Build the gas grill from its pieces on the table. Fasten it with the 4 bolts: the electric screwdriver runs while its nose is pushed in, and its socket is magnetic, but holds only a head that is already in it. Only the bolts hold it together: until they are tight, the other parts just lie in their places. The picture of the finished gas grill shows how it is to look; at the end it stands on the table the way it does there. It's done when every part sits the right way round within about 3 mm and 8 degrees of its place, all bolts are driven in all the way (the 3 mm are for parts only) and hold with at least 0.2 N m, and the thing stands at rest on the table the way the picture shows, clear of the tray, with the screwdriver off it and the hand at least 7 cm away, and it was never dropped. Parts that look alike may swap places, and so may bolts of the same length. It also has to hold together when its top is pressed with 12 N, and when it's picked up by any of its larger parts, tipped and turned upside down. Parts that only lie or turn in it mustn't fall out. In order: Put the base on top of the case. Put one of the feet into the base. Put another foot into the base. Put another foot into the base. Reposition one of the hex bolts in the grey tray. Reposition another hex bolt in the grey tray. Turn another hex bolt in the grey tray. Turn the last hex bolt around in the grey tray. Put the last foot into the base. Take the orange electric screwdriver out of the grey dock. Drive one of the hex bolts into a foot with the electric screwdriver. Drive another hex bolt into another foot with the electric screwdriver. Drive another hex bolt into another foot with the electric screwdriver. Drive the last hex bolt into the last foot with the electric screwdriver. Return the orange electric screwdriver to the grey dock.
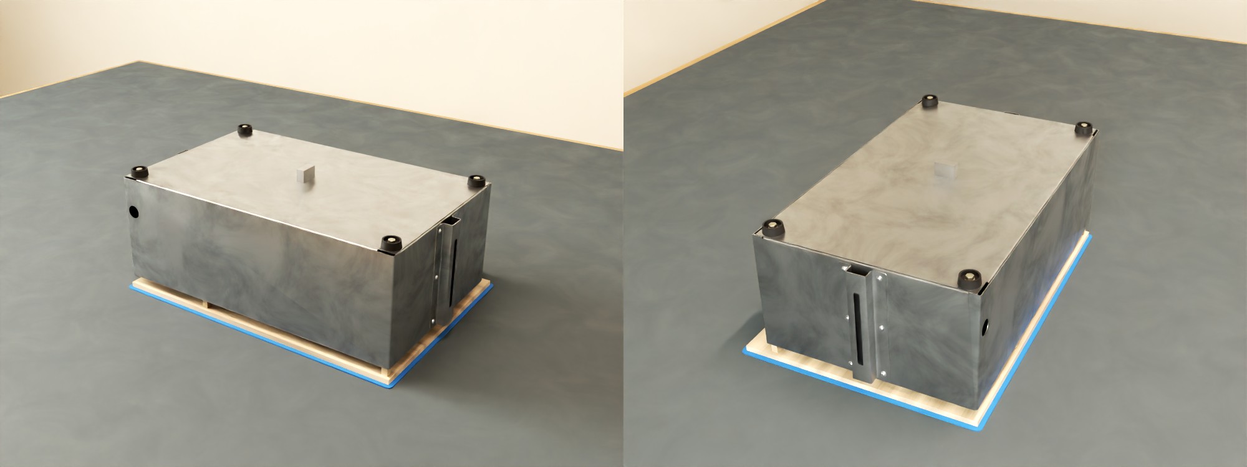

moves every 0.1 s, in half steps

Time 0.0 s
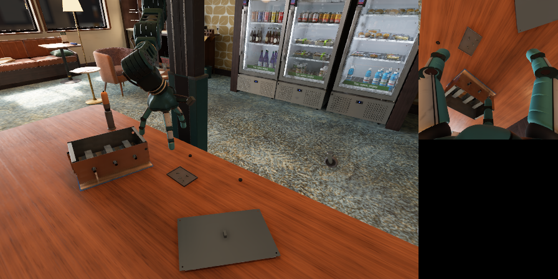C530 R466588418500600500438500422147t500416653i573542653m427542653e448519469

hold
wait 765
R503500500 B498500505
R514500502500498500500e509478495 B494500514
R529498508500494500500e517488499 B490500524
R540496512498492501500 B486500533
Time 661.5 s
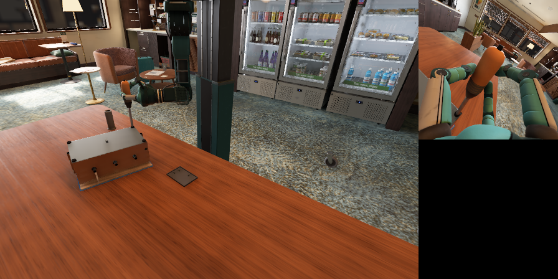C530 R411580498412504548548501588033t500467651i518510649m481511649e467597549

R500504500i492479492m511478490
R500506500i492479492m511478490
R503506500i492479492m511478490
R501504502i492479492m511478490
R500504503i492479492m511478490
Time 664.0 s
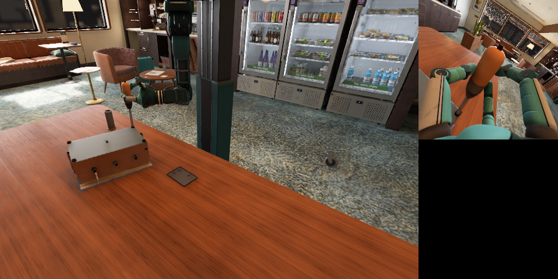C530 R411581499412503548548502588033t500467651i518510649m482511649e467597550

Ri491479491m510478490
Ri492479492m510478490
R499506498i492479492m510478490
Ri491479492m510478490
Ri491479492m510478491
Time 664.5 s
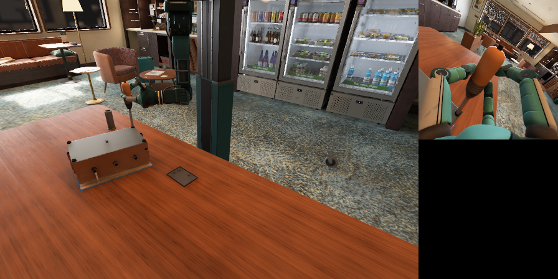C530 R411582499412503548548501588033t500467651i518510649m482511649e467597550

Ri491479492m510478491
Ri491479491m510478490
R499506498i491479491m510478490
Ri492479491m510478490
Ri492479491m510478490
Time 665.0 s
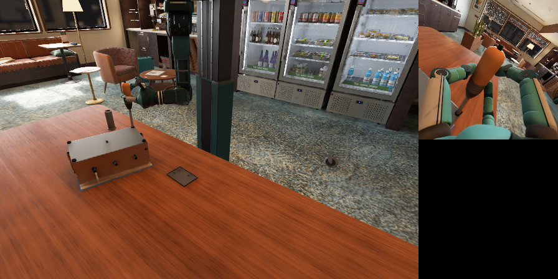C530 R411582498412503548548501588032t500467651i518510649m482511649e467597550

Ri492479492m510478491
R500506500i491479491m510478490
Rt500535481i491479491m511478490
Ri491479491m511478490
Ri491479491m511478490
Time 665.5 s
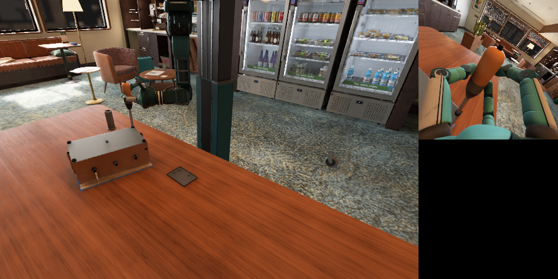C530 R411582499412503548548502588032t500467651i518510649m482510649e467597550

Rt500536481i491478491m511478490
R499506498t500536481i490478491m512477489
Ri489477490m513476488
Ri489477489m513476487
Ri489477490m512477488
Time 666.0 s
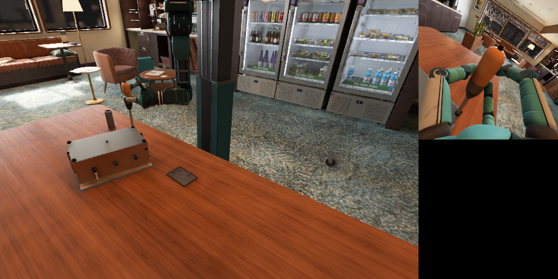C530 R411582499412503547547501588033t500468650i518510650m481511650e467597551

R500506500t500535482i490478489m512477488
Ri490478490m512477489
Rt500535483i490478490m511478489
Rt500536482i491478491m511478490
Ri491478490m511477489
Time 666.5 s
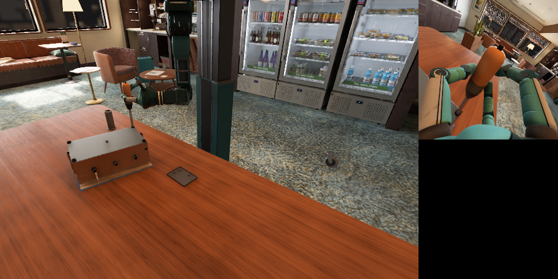C530 R411582499412503548548501588032t500467651i517510649m482510649e467597551

Ri491478491m511477490
Ri491478491m511478490
Ri491478491m511478490
Ri491478491m511478490
Rt500535482i491478491m511478490
Ri491479491m510478490
Ri491479491m510478490
Rt500536482i491478491m511478490
R499500498i491478491m511477490
R499494498i491478491m511477490
R499486498i491478491m511477490
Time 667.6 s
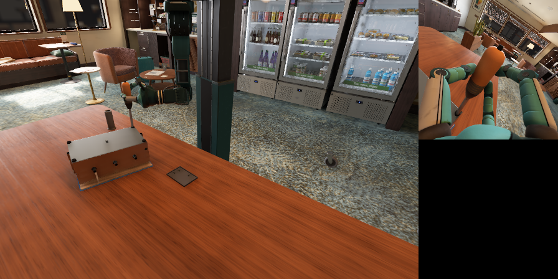C530 R411581499412504548548501588032t500467651i517510649m482510649e467597550

R499478498i491478491m511478490
R500464500i491479491m511477489
R501458502t500535482i492479491m511478489
R501460502i492479491m511478489
R500468500i491479491m511478490
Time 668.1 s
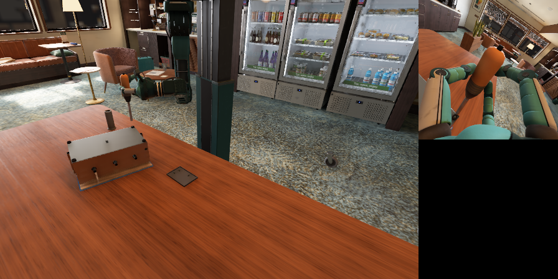C530 R411572499412504548548501588032t500467651i517510649m482510649e467597547

R497482500t500536481i491478491m511477489
R498492501i491478491m512477489
Ri491478491m512477489
Ri491478491m511477489
Ri491478491m511477489
Ri491478491m511477489
Ri491478491m511477489
Ri491478491m512477489
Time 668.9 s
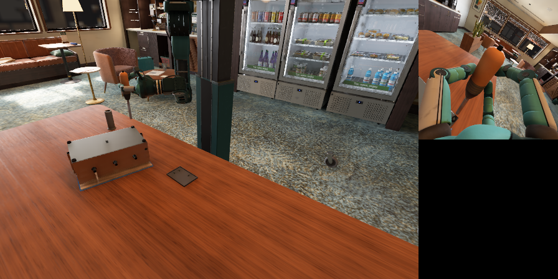C530 R411570499412504548548501588032t500467651i517510649m482510649e467597546

Ri491478491m512477489
Ri491478491m512477489
Ri491478491m511477489
Ri491478491m511477489
Ri491478491m511477489
Ri491478491m511477489
Ri491478491m512477489
Ri491478491m512477489
Ri491478491m512477489
Ri491478491m511477489
Ri491478491m511477489
Ri491478491m511477489
Ri491478491m512477489
Ri491478491m512477489
Ri491478491m512477489
Ri491478491m511477489
Ri491478491m511477489
Ri491478491m511477489
Ri491478491m512477489
Ri491478491m512477489
Ri491478491m512477489
Ri491478491m512477489
Ri491478491m511477489
Ri491478491m511477489
Ri491478491m511477489
Ri491478491m512477489
Ri491478491m512477489
Ri491478491m512477489
Ri491478491m512477489
Ri491478491m511477489
Ri491478491m511477489
Ri491478491m511477489
Ri491478491m512477489
Ri491478491m512477489
Ri491478491m512477489
Ri491478491m512477489
Ri491478491m511477489
Ri491478491m511477489
Ri491478491m511477489
Ri491478491m512477489
Ri491478491m512477489
Ri491478491m512477489
Ri491478491m512477489
Ri491478491m512477489
Ri491478491m511477489
Ri491478491m511477489
Ri491478491m511477489
Ri491478491m512477489
Ri491478491m512477489
Ri491478491m512477489
Ri491478491m512477489
Ri491478491m512477489
Ri491478491m511477489
Ri491478491m511477489
Ri491478491m511477489
Ri491478491m512477489
Ri491478491m512477489
Ri491478491m512477489
Ri491478491m512477489
Ri491478491m512477489
Ri491478491m512477489
Ri491478491m511477489
Ri491478491m511477489
Ri491478491m511477489
Ri491478491m512477489
Ri491478491m512477489
Ri491478491m512477489
Ri491478491m512477489
Ri491478491m512477489
Ri491478491m512477489
Ri491478491m511477489
Ri491478491m511477489
Ri491478491m511477489
Ri491478491m512477489
Ri491478491m512477489
Ri491478491m512477489
Ri491478491m512477489
Ri491478491m512477489
Ri491478491m512477489
Ri491478491m511477489
Ri491478491m511477489
Ri491478491m511477489
Ri491478491m512477489
Ri491478491m512477489
Ri491478491m512477489
Ri491478491m512477489
Ri491478491m512477489
Ri491478491m512477489
Ri491478491m511477489
Ri491478491m511477489
Ri491478491m512477489
Ri491478491m512477489
Ri491478491m512477489
Ri491478491m512477489
Ri491478491m512477489
Ri491478491m512477489
Ri491478491m511477489
Ri491478491m511477489
Ri491478491m512477489
Ri491478491m512477489
Ri491478491m512477489
Ri491478491m512477489
Ri491478491m512477489
Ri491478491m512477489
Ri491478491m511477489
Ri491478491m511477489
Ri491478491m512477489
Ri491478491m512477489
Ri491478491m512477489
Ri491478491m512477489
Ri491478491m512477489
Ri491478491m512477489
Ri491478491m511477489
Ri491478491m511477489
Ri491478491m512477489
Ri491478491m512477489
Ri491478491m512477489
Ri491478491m512477489
Ri491478491m512477489
Ri491478491m512477489
Ri491478491m511477489
Ri491478491m511477489
Ri491478491m512477489
Ri491478491m512477489
Ri491478491m512477489
Ri491478491m512477489
Ri491478491m512477489
Ri491478491m512477489
Ri491478491m511477489
Ri491478491m511477489
Ri491478491m512477489
Ri491478491m512477489
Ri491478491m512477489
Ri491478491m512477489
Ri491478491m512477489
Ri491478491m512477489
Ri491478491m511477489
Ri491478491m511477489
Ri491478491m511477489
Ri491478491m512477489
Ri491478491m512477489
Ri491478491m512477489
Ri491478491m512477489
Ri491478491m512477489
Ri491478491m512477489
Ri491478491m512477489
Ri491478491m511477489
Ri491478491m511477489
Ri491478491m511477489
Ri491478491m512477489
Ri491478491m512477489
Ri491478491m512477489
Ri491478491m512477489
Ri491478491m512477489
Ri491478491m512477489
Ri491478491m511477489
Ri491478491m511477489
Ri491478491m511477489
Ri491478491m512477489
Ri491478491m512477489
Ri491478491m512477489
Ri491478491m512477489
Ri491478491m512477489
Ri491478491m512477489
Ri491478491m511477489
Ri491478491m511477489
Ri491478491m511477489
Ri491478491m512477489
Ri491478491m512477489
Ri491478491m512477489
Ri491478491m512477489
Ri491478491m512477489
Ri491478491m512477489
Ri491478491m511477489
Ri491478491m511477489
Ri491478491m512477489
Ri491478491m512477489
Ri491478491m512477489
Ri491478491m512477489
Ri491478491m512477489
Ri491478491m512477489
Ri491478491m511477489
Ri491478491m511477489
Ri491478491m511477489
Ri491478491m512477489
Ri491478491m512477489
Ri491478491m512477489
Ri491478491m512477489
Ri491478491m512477489
Ri491478491m512477489
Ri491478491m511477489
Ri491478491m511477489
Ri491478491m511477489
Ri491478491m512477489
Ri491478491m512477489
Ri491478491m512477489
Ri491478491m512477489
Ri491478491m512477489
Ri491478491m512477489
Ri491478491m511477489
Ri491478491m511477489
Ri491478491m511477489
Ri491478491m512477489
Ri491478491m512477489
R503500495500498497500i491478491m512477489
R510502487501494494500i491478491m512477489
R519506475501488489500i491478491m512477489
R527510463503480482500i491478491m511477489
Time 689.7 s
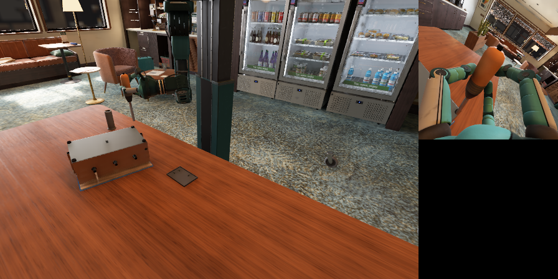C530 R413572494410509542542497591032t500467651i517510649m482510649e467598544

R531514455505476478500i491478491m511477489
R531518450504474476500i491478491m511477489
R530522445504474476500i491478491m512477489
R532526444504474476500i491478491m512477489
R532528441505474478500i491478491m512477489
